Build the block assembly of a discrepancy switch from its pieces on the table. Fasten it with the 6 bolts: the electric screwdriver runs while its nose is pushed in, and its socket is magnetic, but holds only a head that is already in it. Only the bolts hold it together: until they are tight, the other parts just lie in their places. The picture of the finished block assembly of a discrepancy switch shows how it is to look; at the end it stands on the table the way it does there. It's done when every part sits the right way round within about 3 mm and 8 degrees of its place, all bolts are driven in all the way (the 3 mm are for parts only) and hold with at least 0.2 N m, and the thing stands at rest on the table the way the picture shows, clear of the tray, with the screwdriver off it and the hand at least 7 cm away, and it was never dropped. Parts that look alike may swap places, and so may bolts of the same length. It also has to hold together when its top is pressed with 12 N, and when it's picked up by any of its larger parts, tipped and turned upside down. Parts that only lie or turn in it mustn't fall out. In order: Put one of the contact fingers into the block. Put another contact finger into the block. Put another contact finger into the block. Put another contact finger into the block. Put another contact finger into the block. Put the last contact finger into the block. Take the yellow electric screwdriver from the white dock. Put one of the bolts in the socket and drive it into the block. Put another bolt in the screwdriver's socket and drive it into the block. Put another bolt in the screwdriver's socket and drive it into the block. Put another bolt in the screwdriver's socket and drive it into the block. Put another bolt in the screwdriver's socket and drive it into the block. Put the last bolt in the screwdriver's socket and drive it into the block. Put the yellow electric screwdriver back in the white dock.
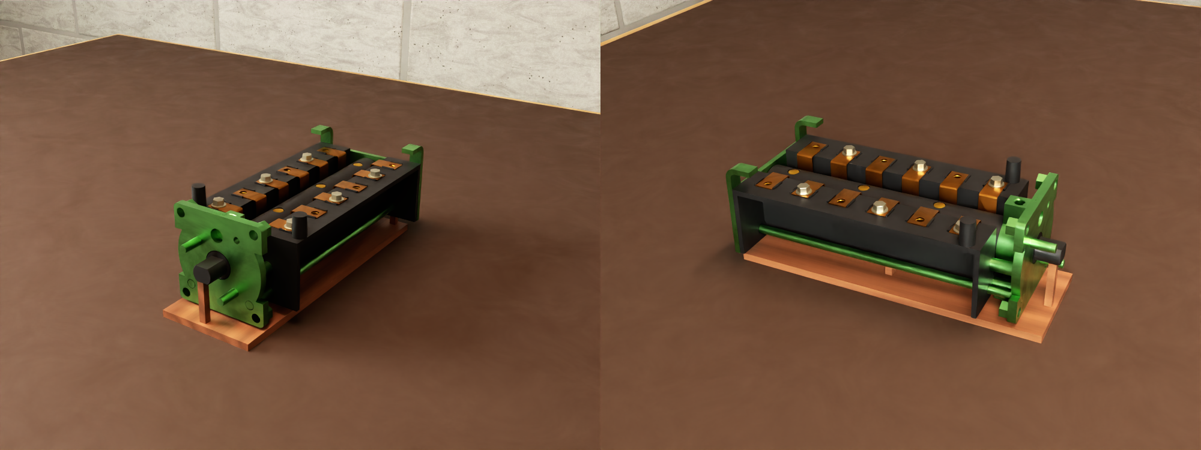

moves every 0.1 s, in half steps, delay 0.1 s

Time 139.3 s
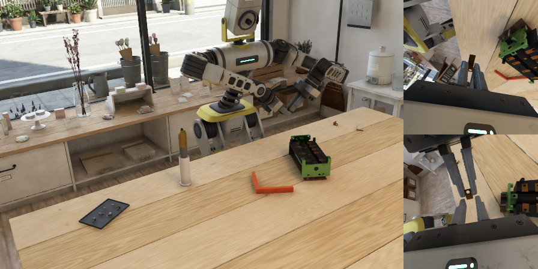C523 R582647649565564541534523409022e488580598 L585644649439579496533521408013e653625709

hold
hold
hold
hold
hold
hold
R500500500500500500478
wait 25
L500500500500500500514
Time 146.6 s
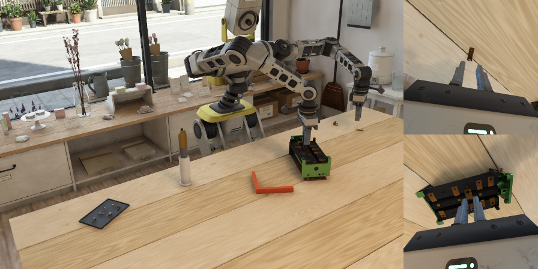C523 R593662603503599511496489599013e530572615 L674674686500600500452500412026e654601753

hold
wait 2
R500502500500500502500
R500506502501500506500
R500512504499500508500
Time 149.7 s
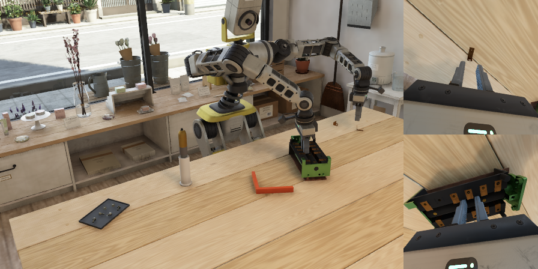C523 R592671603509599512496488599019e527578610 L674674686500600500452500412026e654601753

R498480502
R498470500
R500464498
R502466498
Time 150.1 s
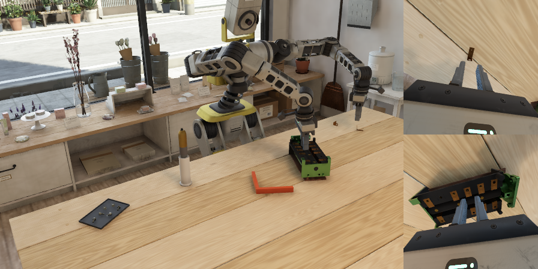C523 R592666603509599512496488599019e526576610 L674673686500600500452500412026e654601753

R502480498
hold
hold
hold
hold
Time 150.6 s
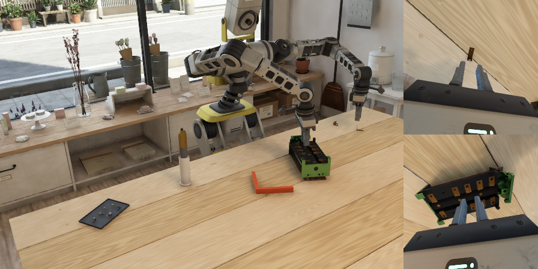C523 R592663603509599512496488599019e525573611 L674674686500600500452500412026e654601753

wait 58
L502504500
L508518501
L512534503
L506540501
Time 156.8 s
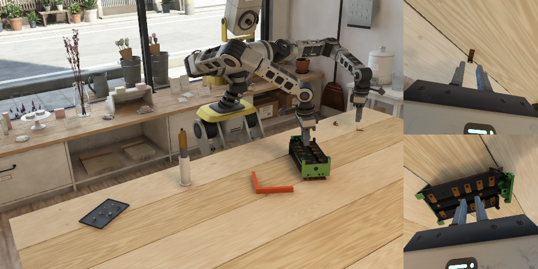C523 R592663603509599512496488599019e526573611 L675676686500600500452500412026e654602752

L500538500
L498528500
L498518500
L500508500
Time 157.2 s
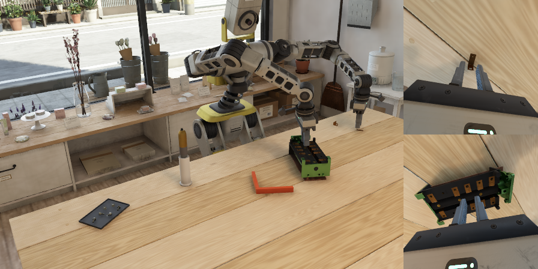C523 R592663603509599512496488599019e526573611 L675683686500600500452500412026e655605751

L500502500
hold
L500500500500500500474
L500500500
hold
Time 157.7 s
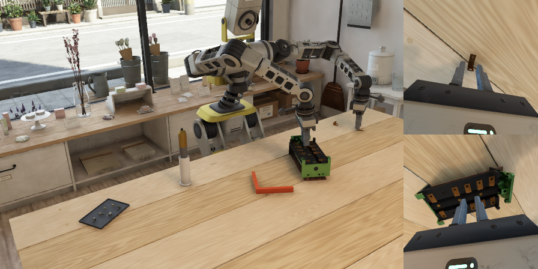C523 R592663603509599512496488599019e526573611 L675684686500600500452500412019e655605751

hold
hold
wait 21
R497496508500490496500 L500488498
R490490523499476492500 L500468498
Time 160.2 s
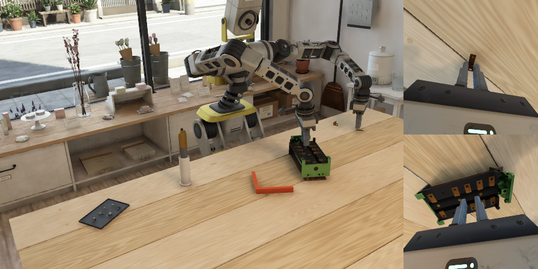C523 R592663603509599512495488599019e526573611 L675684686500600500452500412013e655605751

R484484534499458486500 L491444495498496504500
R480478540498444480500 L475430489499488510500
R478476539496436478500 L453424479502480516500
R480474534495434476504 L435424471502476518500
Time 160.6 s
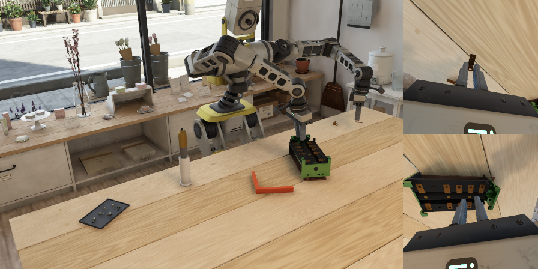C523 R588659610516598515461493592019e519569608 L671671684496600500457498410013e654602752

R480474534493434475500 L424430466502474520500
R480476534491434475497 L420440462502474520500
R481478532489436475500 L417446461502474520500
R483478530489436473500 L417450457504474522500
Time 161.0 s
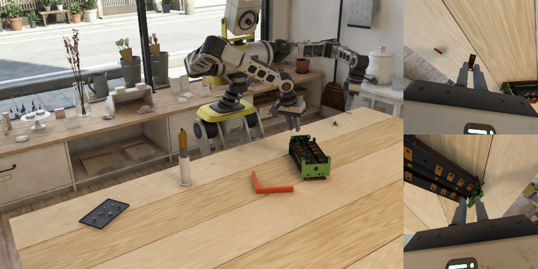C523 R584653618526595519422509561020e507568605 L655657676482598499476494403013e655603749

R483476530487436471500 L417452455506474521500
R483476528485438471500 L415452457506476521500e511524449
R483478526483438470500 L411454459506476519500
R482480524481438470504 L405458458508474519500
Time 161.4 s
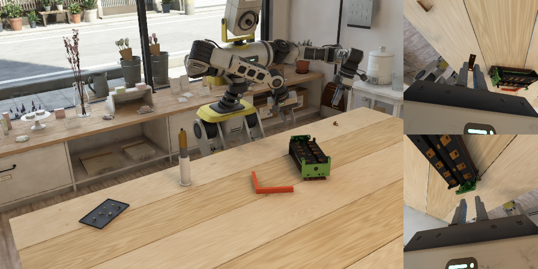C523 R580648624536590524407532517020e496570602 L636646667467594498496496400013e658609740

R485480526481440470500 L403462456510474521500
R485482528478442468500 L403466456511476523500
R485482526476442466497 L403470456511476523500
R484482524474442467500e461518496 L403474456512474521500
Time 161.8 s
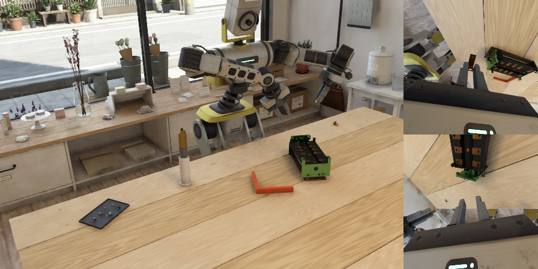C523 R577644629544586527417550475024e486575600 L618639659455589498512504401013e658614726

R488486523474444467500 L405484460512476521500
R493488525472446465500 L410498465512476521500
R493488527470446465500 L423516476512480517500
R493488527470446465500 L440530486507488511500
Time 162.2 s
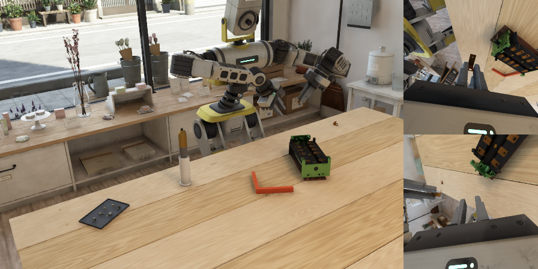C523 R574641635554578532456558431021e478579599 L595636650442581497530518406013e656619712

R495492527468448465500 L459536494
R497492526466450461500 L474532499500498502500
R501496526466452461500e486518500 L486520500
R507502525466456463500 L494508501
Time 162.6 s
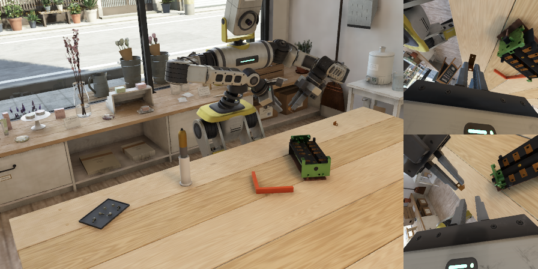C523 R573639641561571535502543410021e473585599 L586642649439579496533521408013e654624709

R515512525471464469500
R523522524480474478500
R526526519489484487500
R526524513
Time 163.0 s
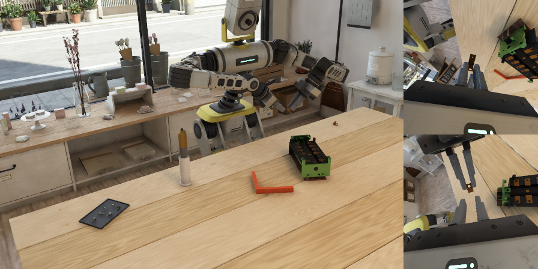C523 R576641646566565537530523407021e476589598 L586643649439579496533521408013e654624709

R517516506
R506506503 L500500500
hold
hold
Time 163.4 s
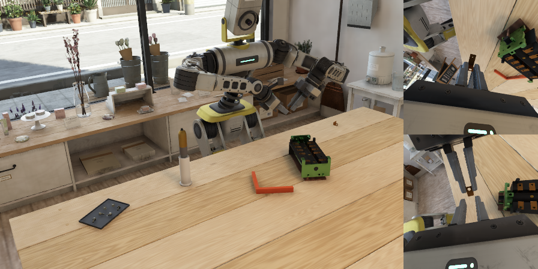C523 R580645647567564538533520408021e481591597 L586643649439579496533521408013e654624709

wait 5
R506504501
R513512505500500498500
R515512504
R510508503
